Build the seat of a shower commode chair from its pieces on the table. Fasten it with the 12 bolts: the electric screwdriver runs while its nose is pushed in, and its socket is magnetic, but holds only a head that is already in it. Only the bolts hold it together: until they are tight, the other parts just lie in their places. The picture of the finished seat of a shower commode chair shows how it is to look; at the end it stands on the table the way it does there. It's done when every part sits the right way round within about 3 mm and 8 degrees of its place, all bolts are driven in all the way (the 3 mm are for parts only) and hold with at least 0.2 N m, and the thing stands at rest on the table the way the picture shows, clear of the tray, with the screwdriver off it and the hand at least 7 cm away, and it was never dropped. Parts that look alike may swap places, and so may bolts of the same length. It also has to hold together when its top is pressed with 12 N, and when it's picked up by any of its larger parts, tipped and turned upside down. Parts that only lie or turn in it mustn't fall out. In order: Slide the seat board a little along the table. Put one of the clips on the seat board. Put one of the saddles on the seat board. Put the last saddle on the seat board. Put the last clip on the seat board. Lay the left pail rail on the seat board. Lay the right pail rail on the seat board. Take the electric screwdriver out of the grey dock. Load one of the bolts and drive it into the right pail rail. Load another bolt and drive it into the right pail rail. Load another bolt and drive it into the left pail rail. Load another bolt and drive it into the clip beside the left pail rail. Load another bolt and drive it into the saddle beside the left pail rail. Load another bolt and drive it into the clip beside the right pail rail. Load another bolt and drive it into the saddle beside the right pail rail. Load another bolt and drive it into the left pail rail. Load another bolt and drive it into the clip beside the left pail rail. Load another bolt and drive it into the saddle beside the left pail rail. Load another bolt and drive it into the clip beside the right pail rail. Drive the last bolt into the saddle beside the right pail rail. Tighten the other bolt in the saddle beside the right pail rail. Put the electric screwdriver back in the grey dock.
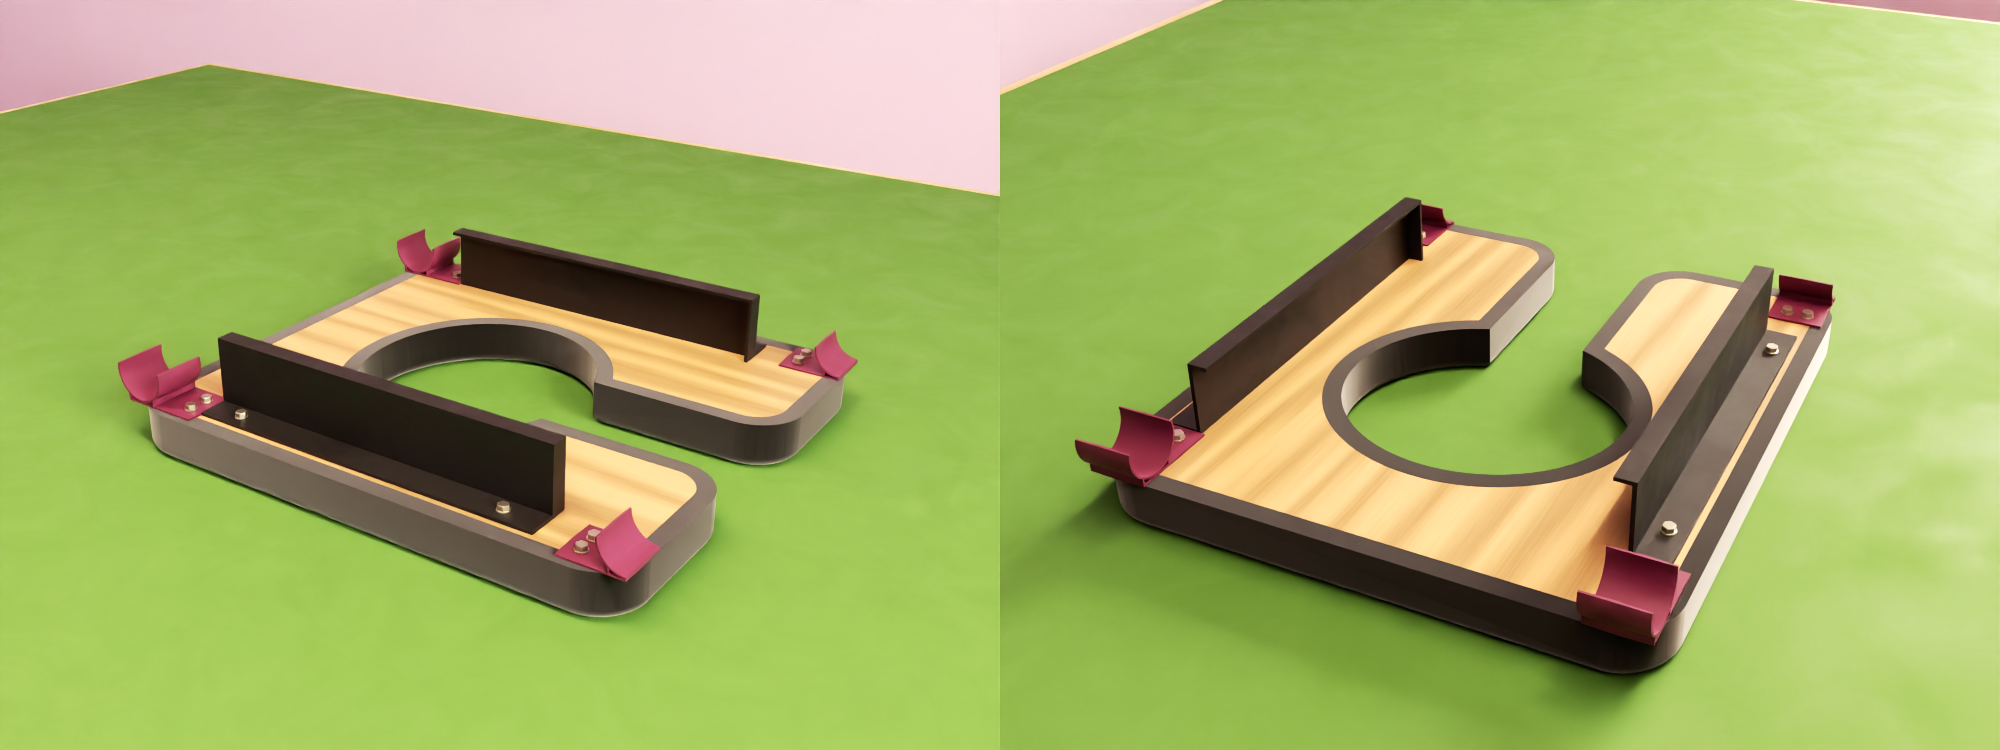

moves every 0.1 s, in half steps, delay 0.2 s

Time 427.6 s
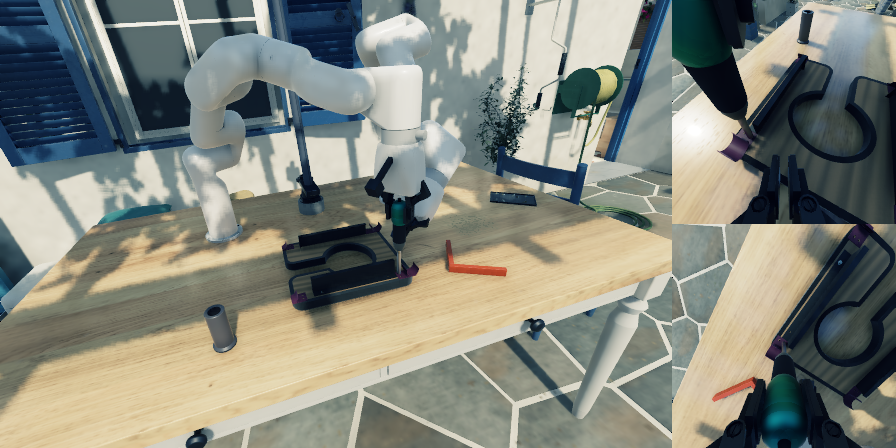C527 R527576400500600500425500566036e433504450 L529604419440564452438500578008e529487508

L504534502
L502522500
L502512500
hold
hold
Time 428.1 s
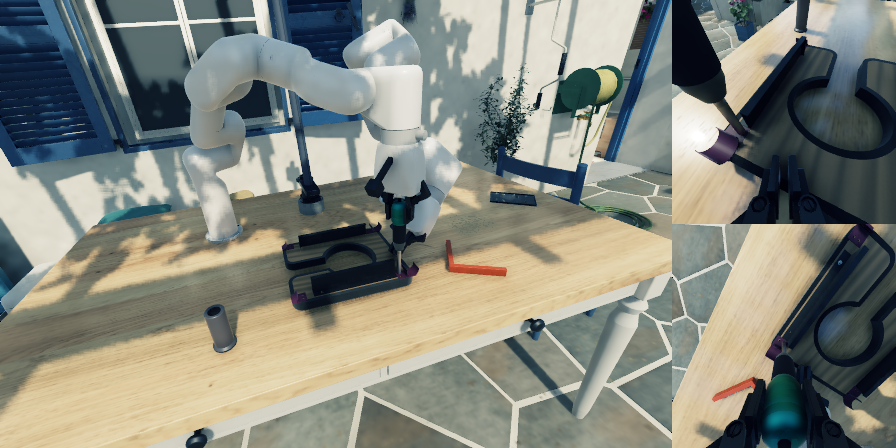C527 R527576400500600500425500566036e433504450 L529611419439564452438500579008e522492501

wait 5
R498508500
R498506500500498500500
R498502500500496500500
R500498498500494500500
R500494498
R500490498500496500500
R500486498
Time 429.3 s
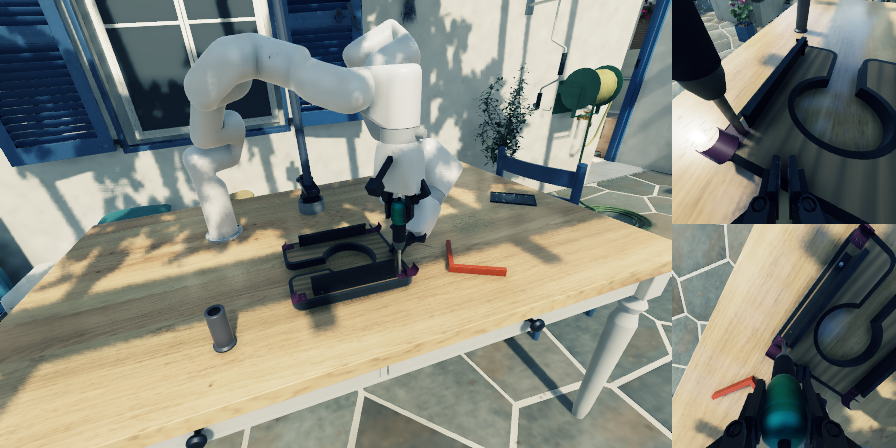C527 R527575400500600500423500564036e433504450 L529611419439564452438500579008e522492501

R502484498
R502484500500500502500
hold
R500498500
hold
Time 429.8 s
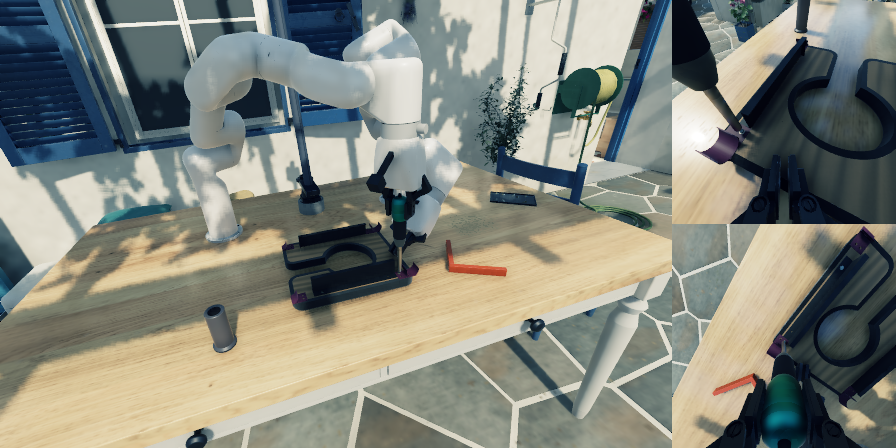C527 R527573400500600500422499563036e433504450 L529611419439564452438500579008e522492501

hold
hold
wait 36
R500492500 L500498500
R500482498 L500488500
R500466496 L500468500
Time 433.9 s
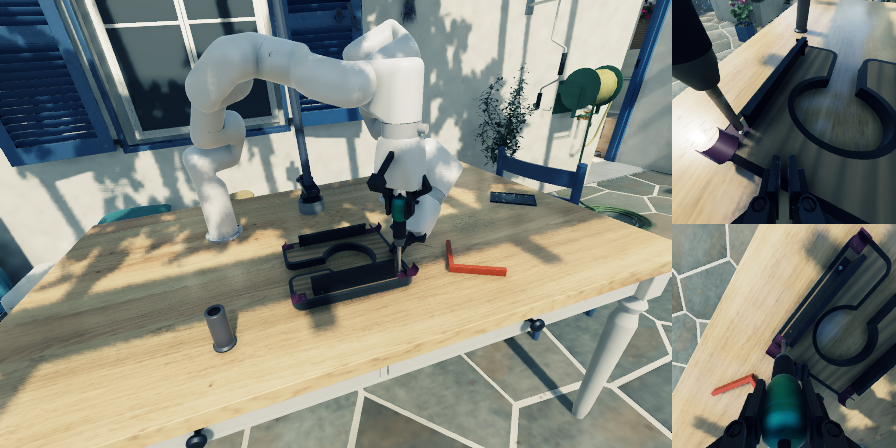C527 R527573400500600500422499563036e433504450 L529611419439564452438500579008e522492501

R501450494 L502450502
R501446494 L507442507504498500500e578460563
R501448492 L517450514508494501500e567470564
R501458494 L530458521514488504500e500488554
R501466494 L544468535524482505500
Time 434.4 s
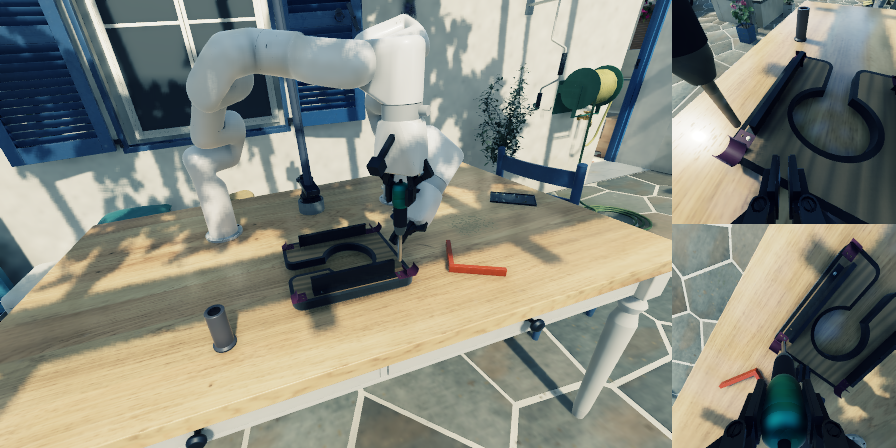C527 R527562398500600500422500563036e435505450 L530601420440564452437499578008e536484514

R502476496 L562470539529476507500e430514532
L582484543535468508500
L598494541542462507500
L605500536544458507500e510500481
L609500530540458506500
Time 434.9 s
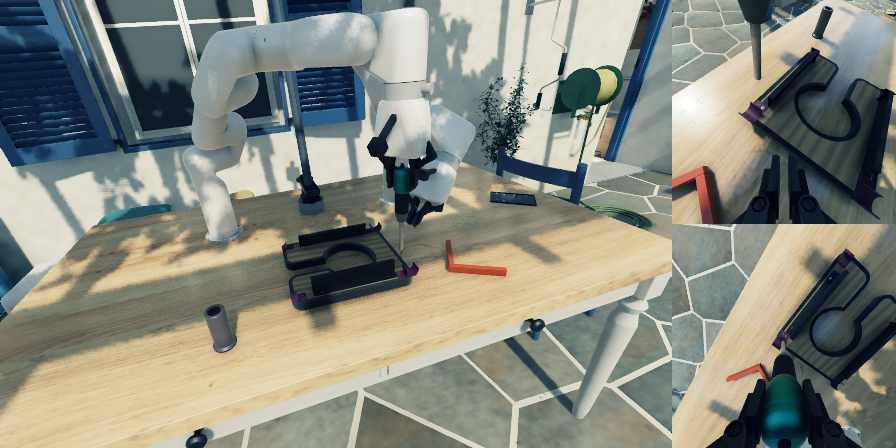C527 R528556397500600501422499563036e436507449 L549594431449575458420475554008e523487520

L607500532536460504500
L605500536534460502500
L604500540532460500500e532494481
L602500543530464499500
L601500547526464499500
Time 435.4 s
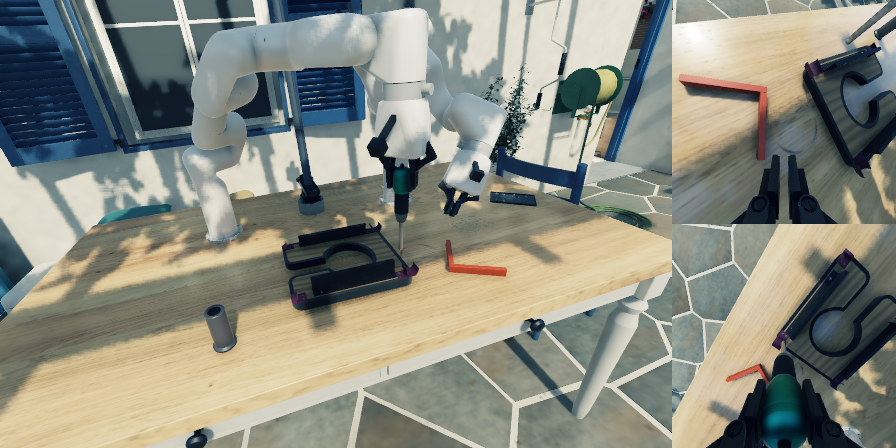C527 R528556397500600500422500563036e436507449 L578594440460585467409461510008e531485514

L597500551526462499500
L590500556525464497500
L585502564523464496500e525498495
L587500572521462496500
L580502575521464496500
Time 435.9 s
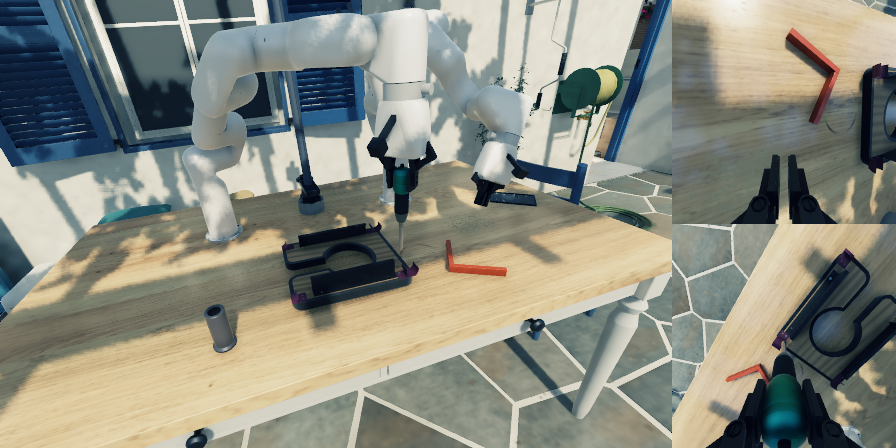C527 R528556397500600500422500563036e436507449 L603595455470592476412464470008e539484511

L576500579521464494500
L569500582521462494500
L565500586519460492500e509500495
L560502593519458492500
L552504592517458492500
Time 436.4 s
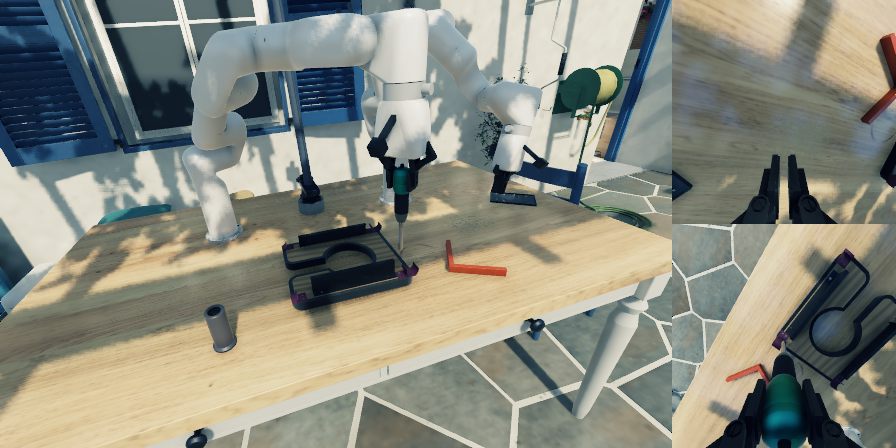C527 R528556397500600500422500563036e436507449 L622595474480597484426474438008e544484510

L548506596517456490500
L542516595517456490500
L534526588515458490500
L526534575513462489500
L517534560511468489500
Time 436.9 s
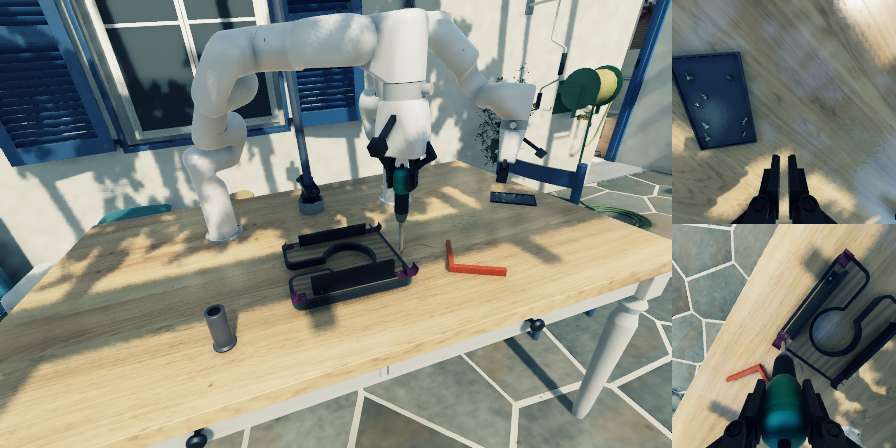C527 R528556397500600500422500563036e436507449 L635597500493599493456491411008e547485507

L510528541507478493500
L505518525505486494500e511498507
L501508510
L500502502
hold
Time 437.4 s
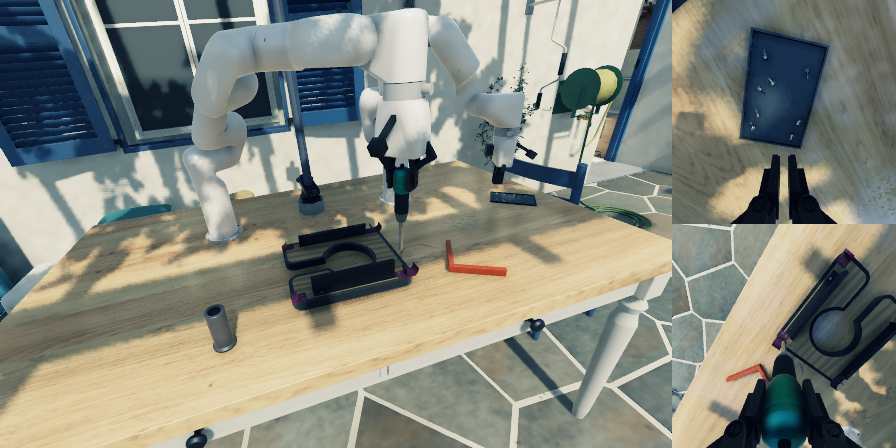C527 R528556397500600500422500563036e436507449 L639604512500600499477499403008e551484509

hold
hold
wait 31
L502498500500498500500
L504494496498492502500
L511486491493482505500
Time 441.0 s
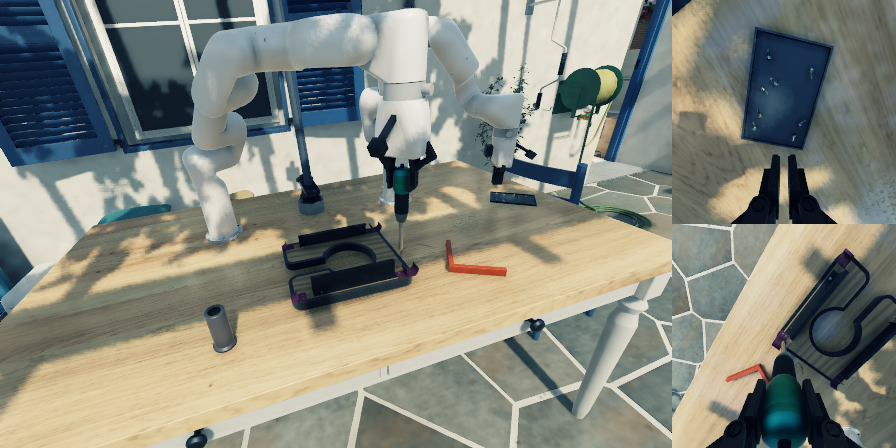C527 R528556397500600500422499563036e436507449 L639604512500600500477500403008e551484508

L520480486491470511500
L528476481491462513500
L530478479490458517500e545494549
L532480479490456517500e543504509
L536484480490452519500e546520451
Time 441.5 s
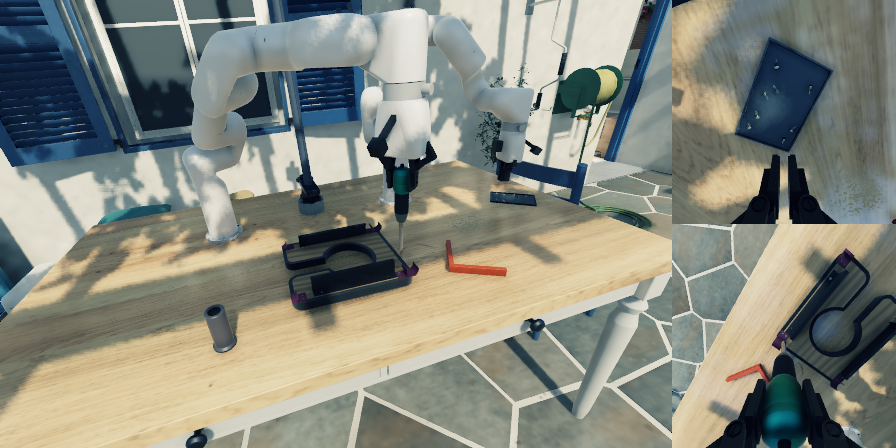C527 R528556397500600500422500563036e436507449 L645599508490599489510490401008e559483515

L534500469489450525492
L539518478491444527500
L537534474493448527500
L533548473495452528500
L527556477497460524500
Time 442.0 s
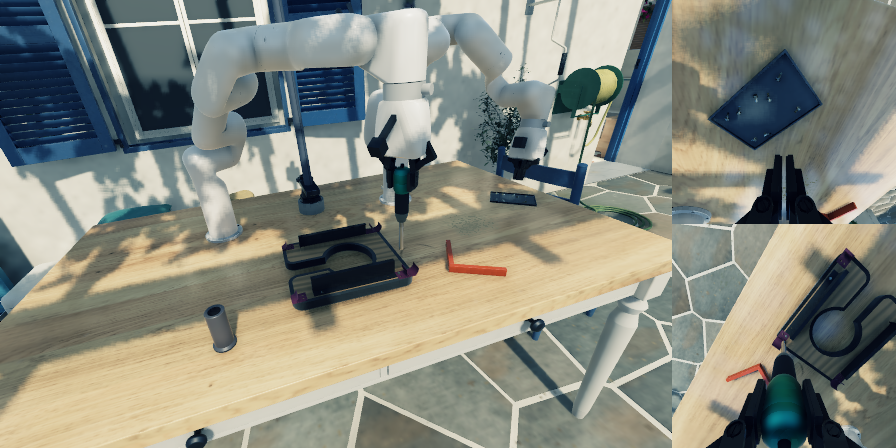C527 R528556397500600500422500563036e436507449 L654601502478595477553491415000e575493498

L516558482498470518500
L510550485497480512500
L503534490499488506500
L499520494
L498508498
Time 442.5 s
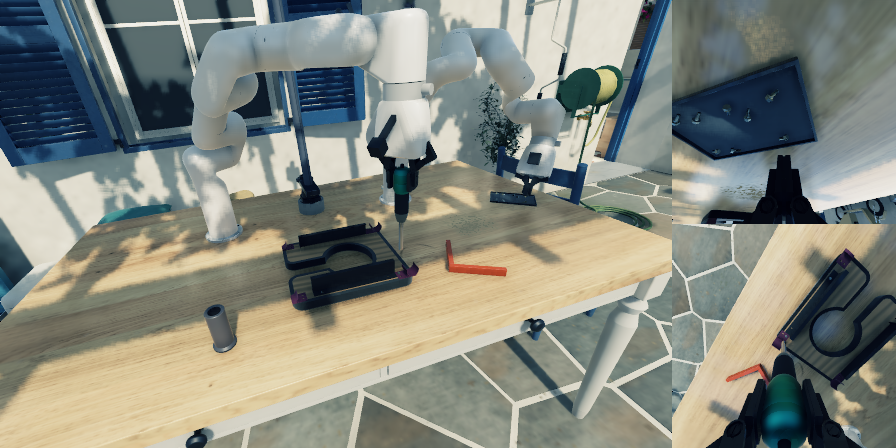C527 R528556397500600500422500563036e436507449 L658614496470590469573500431000e588504492

hold
hold
hold
hold
hold
hold
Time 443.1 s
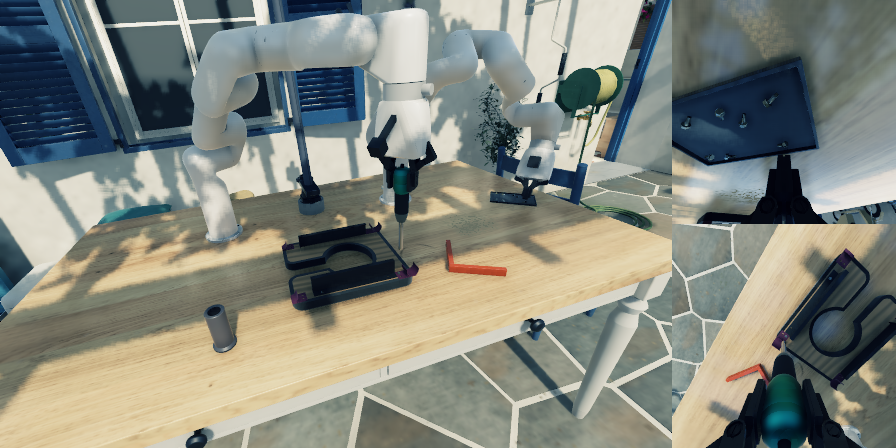C527 R528556397500600500422499563036e436507449 L658614496470590469573500431000e588504492

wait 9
L500502500
L498504498
L498506498
L496508498
L498510498
L498510498498500500500
L502506500
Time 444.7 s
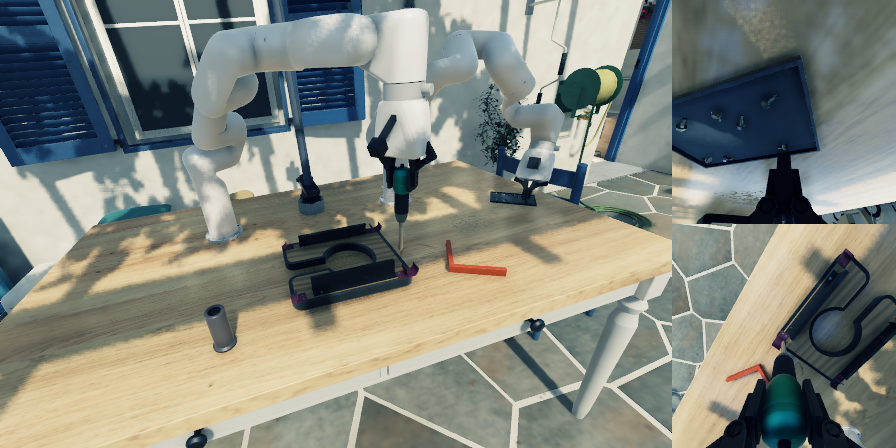C527 R528556397500600500422500563036e436507449 L657616496470590469573500431000e588505491

L503504506500500500500
L505500507
L507496507500500500514
L509488507500500500509
L507478507
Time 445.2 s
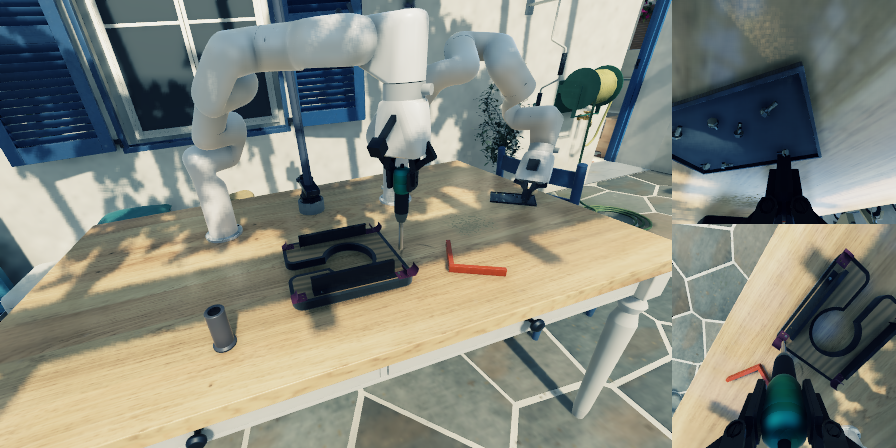C527 R528556397500600500422500563036e436507449 L658617497470590468573500431000e589505492

L509470511
L511466511
L507470507e496496502
L504480504
L502492502
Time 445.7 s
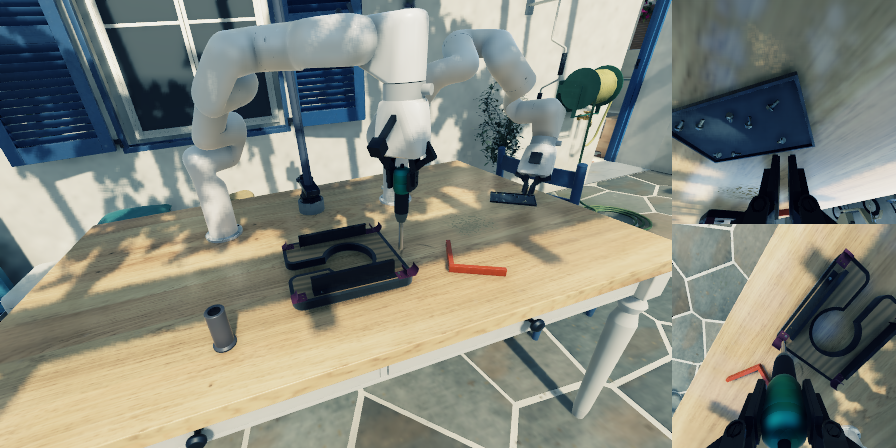C527 R528556397500600500422499563036e436507449 L661609499471590468573499431008e588504493

L502496502
hold
hold
hold
hold
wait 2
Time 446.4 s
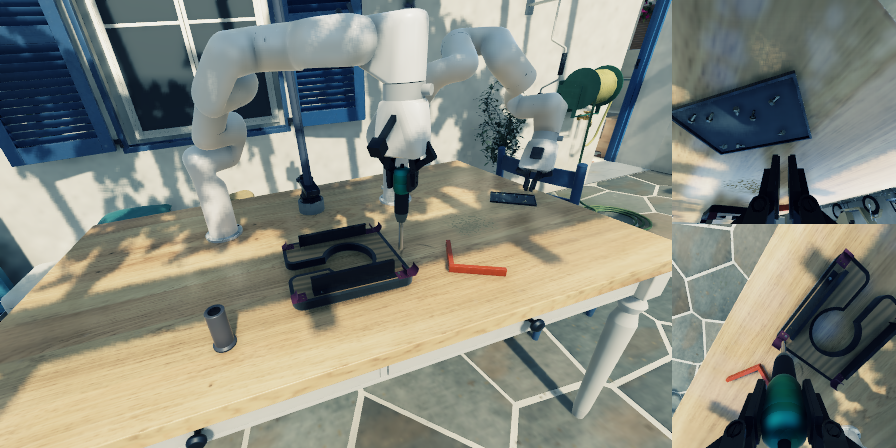C527 R528556397500600500422499563036e436507449 L661608499470590468572500431008e588503493

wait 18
L500500500500502498500
L500500500500508496500
L498500500503518494500
L496502500503528492500
L496502498503538488500
L496502500506546487500
L494502497508554487500
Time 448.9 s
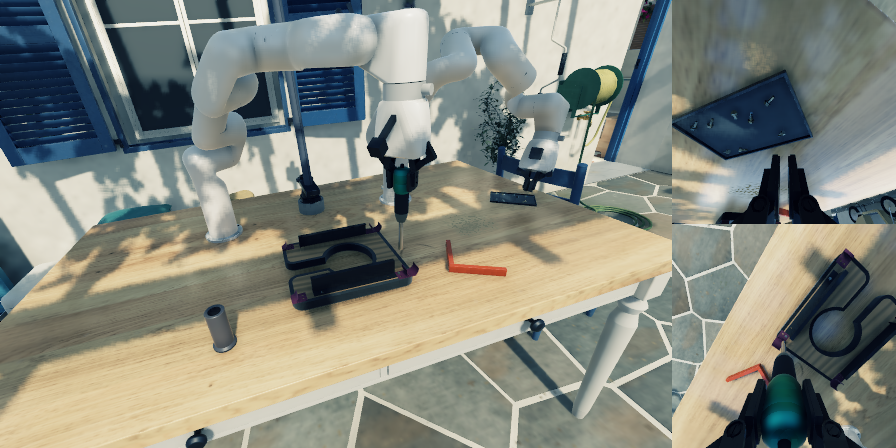C527 R528556397500600500422499563036e436507449 L660609500470592474561497420008e586503493

L494504499507554491500
L494506499507550493500
L494512499507544495500
L492518499504534496500
L490520501502520498500
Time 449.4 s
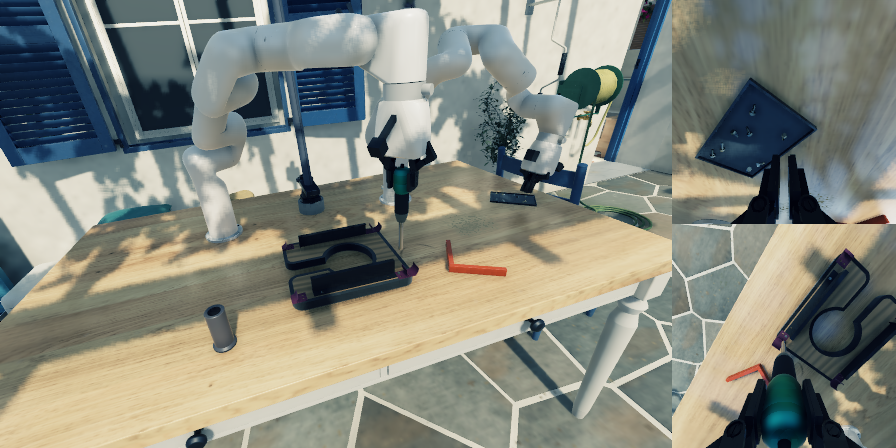C527 R528556397500600500422499563036e436507449 L659610499472596493517498401008e582501491

L492520497502512498500
L494518499
L498512500
L500504502e501506494
hold
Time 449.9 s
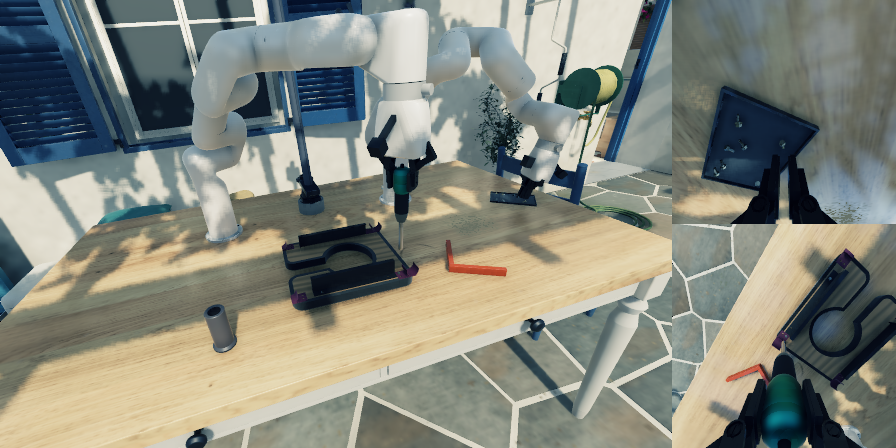C527 R528556397500600500422500563036e436507449 L657615499473596499502500400008e582502489

hold
hold
hold
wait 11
L498504500500496500500
L498508500500492500500
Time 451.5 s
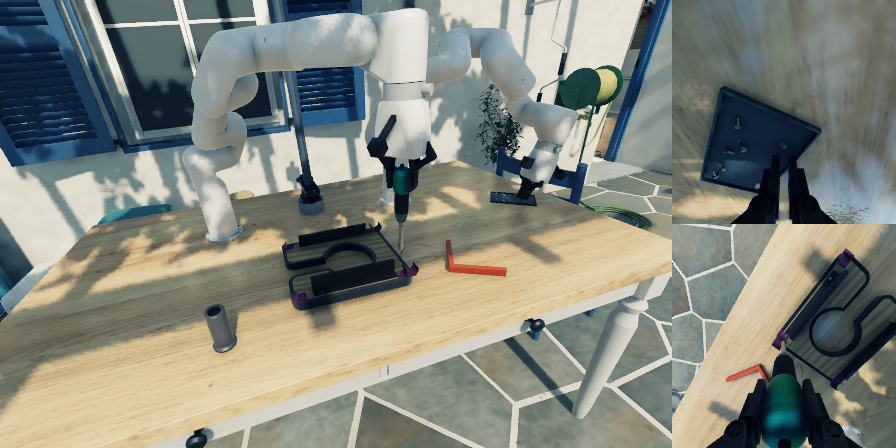C527 R528556397500600500422499563036e436507449 L657615499473596499503500400008e582503488

L496510500500494500500
L498510500
L498508500
L498506500
L500504500
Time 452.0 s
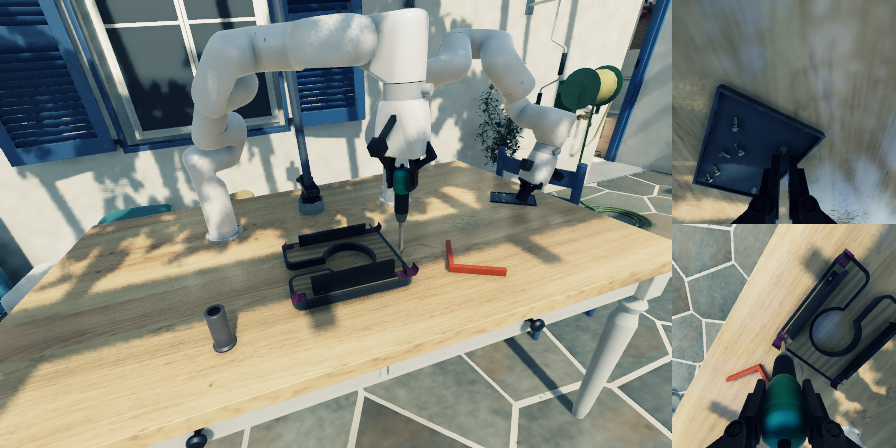C527 R528556397500600500422500563036e436507449 L656617499473596498506500400008e582503488

hold
L500502500
L500502500
hold
hold
hold
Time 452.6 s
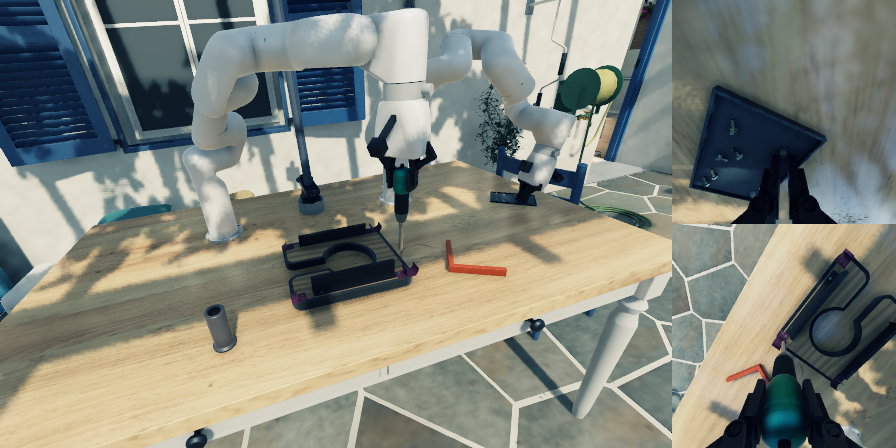C527 R528556397500600500422500563036e436507449 L656618499473596498506500400008e583504488

hold
hold
hold
hold
L500502500
L500502500500498500495
hold
L500502500500500500500
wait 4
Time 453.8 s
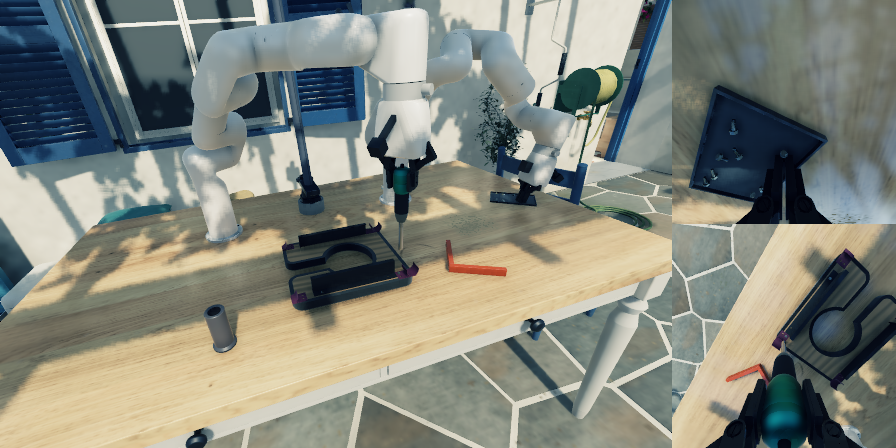C527 R528556397500600500422500563036e436507449 L656618499473596498507500400002e583504488

hold
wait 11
L498500500
R500496502 L498494500
R502496502500498500500 L496484498498502502500
R502494504500496500500 L491468495496506502500
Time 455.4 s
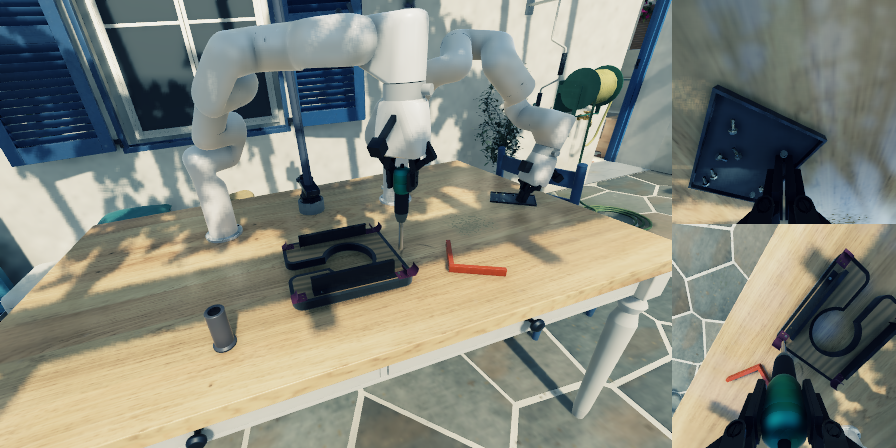C527 R528556397500600500422499563036e436507449 L656618499473596498507500400002e582503488

R501494508500496500500 L479454488494512501500
R501490510500494500500 L464440478490520503500
R503488510500492500500 L453434471483528506500
R501490508500492500500 L440438459479534508500
R501490508500494500500 L431452452477540508500
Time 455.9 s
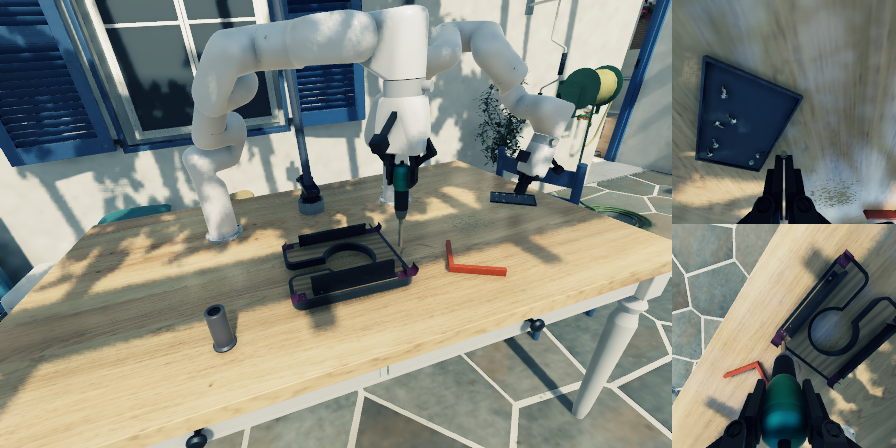C527 R528554399499600501419499559036e436507450 L649605494470595494492491401002e574494496

R501488510500494498500 L424466441471546507500
R501488512500494498500 L422482437467546506500
R499490510500494500500 L419492429465548506500
R501492508500492500500 L424496425463548504500
R503490510500492500500 L424498423462548502500
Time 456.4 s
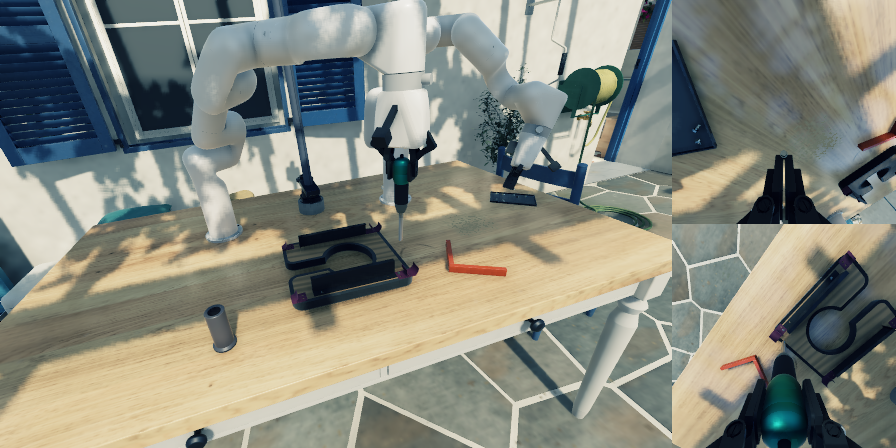C527 R528552402500600501416500554036e435505451 L629597479460590483455465418002e565485511

R501490512500494500500 L424500423462546500500
R501490512500494500500 L424498425462542498500
R501490510500492500500 L421498429462540498500
R501490510500492500500 L419498435462538498500
R501488510500494500500 L412500438462538496500
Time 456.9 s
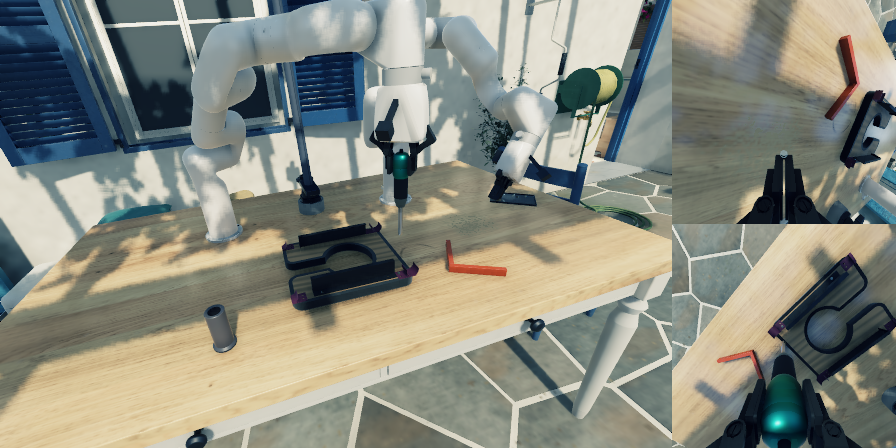C527 R529550405500600501412500548036e435505452 L608596458451582471428443460002e561484516

R501490510500494500500 L413500446462536494500
R501492510500492500500 L411498452462534494500
R501490510500492500500 L402498457460534494500
R501488510500494500500 L401500463459532491500
R501488510500494500500 L397502468457534491500
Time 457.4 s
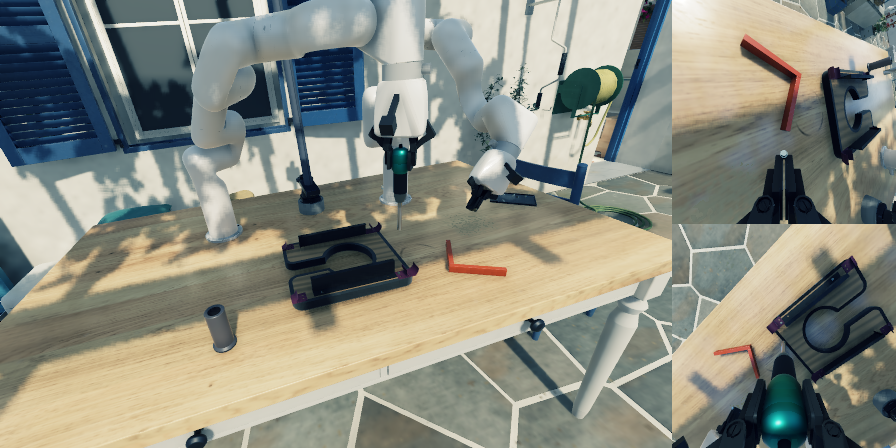C527 R529548408500600500409500541036e435504453 L581596443443572461419443513002e558482521

R501488510500494500500 L396500474457534489500
R501490510500492500500 L400500477455532489500
R501490510500492500500 L398500475453532489500
R500492514500490500500 L399500469451532487500
R504494521500488500500 L407498464451528485500
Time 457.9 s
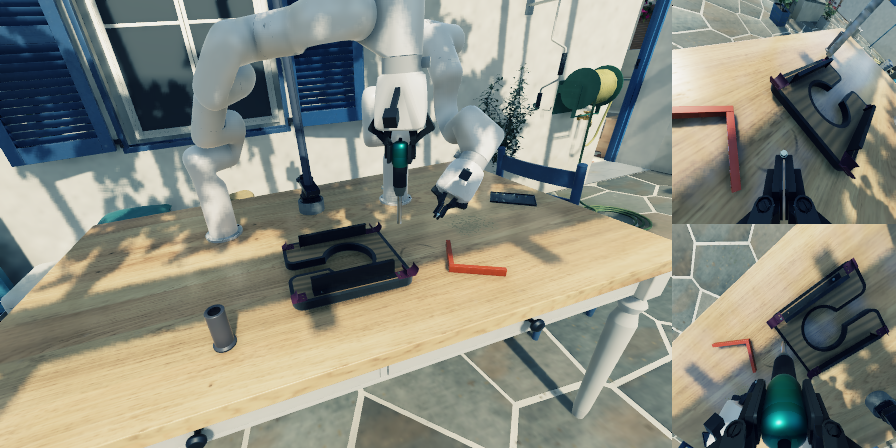C527 R529546410500600500407500536036e435503454 L556596436436561453425463554002e555482525

R505498529500480500500 L414498460455526487500
R504504535500476500500 L428500462461520488500
R504504539500474500500 L451498470471514491500
R504504539500474500500 L466500482483508494500
R503504530500478500500 L485498488492504499500
